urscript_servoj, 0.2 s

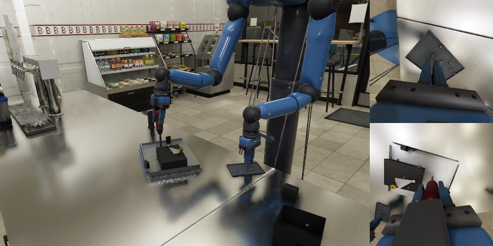R joints 6 21 84 1 -95 -5, 602 -263 188, 19 0 -98, 0 -100 0, 36. L joints -17 -5 91 0 -87 -73, 389 122 38, 0 0 -100, 100 1 0, 9. Torso joints 778. Base. Camera 1241 693 597, -61 -72 -35, -76 65 -3
servoj([0.0970, 0.3711, 1.4732, 0.0185, -1.6568, -0.0915]) # right
rq_move(157) # right
servoj([-0.2918, -0.0817, 1.5938, 0.0033, -1.5110, -1.2700]) # left
rq_move(231) # left
set_torso([0.778])
set_base([0.000, 0.000, 0.0000])

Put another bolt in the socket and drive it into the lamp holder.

servoj([0.0966, 0.3720, 1.4839, 0.0181, -1.6674, -0.0911]) # right
rq_move(254) # right
servoj([-0.2917, -0.0835, 1.5960, 0.0033, -1.5108, -1.2700]) # left
rq_move(229) # left
